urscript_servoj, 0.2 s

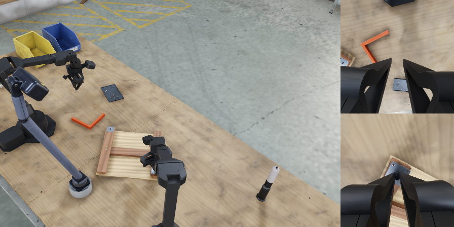R joints 50 8 112 0 60 -22, 296 -193 63, 1 0 -100, -95 32 -1, 7. L joints 12 -20 117 0 82 -3, 308 418 187, 0 0 -100, 25 97 1, 21. Camera -453 -778 1339, 59 43 -69, 66 -74 10
servoj([0.8660, 0.1466, 1.9466, -0.0036, 1.0426, -0.3757]) # right
rq_move(229) # right
servoj([0.2094, -0.3405, 2.0445, -0.0053, 1.4365, -0.0467]) # left
rq_move(176) # left

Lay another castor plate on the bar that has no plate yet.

servoj([0.8666, 0.1486, 1.9477, -0.0037, 1.0392, -0.3757]) # right
rq_move(255) # right
rq_move(177) # left
